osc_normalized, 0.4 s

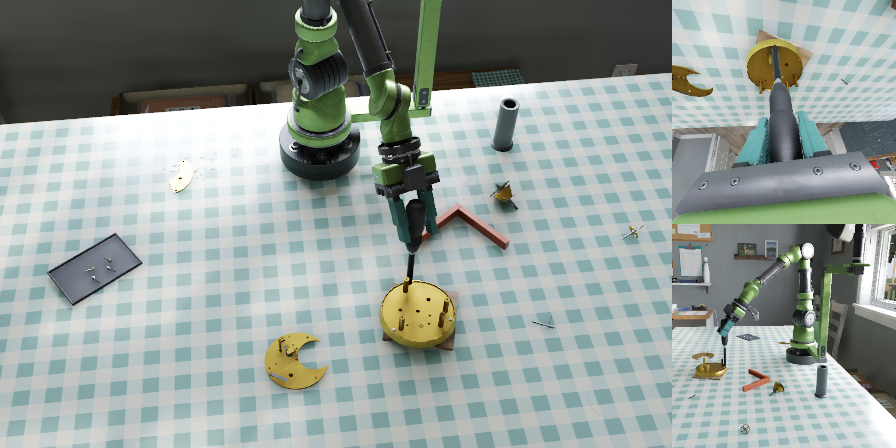R 386 127 942, 57 16 -81, -29 96 -1, 39. Camera 1229 -98 1974, -64 7 -76, 11 99 0

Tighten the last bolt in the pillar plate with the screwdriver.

[-0.001, 0.003, -0.009, 0.000, 0.000, 0.000, 1.00]
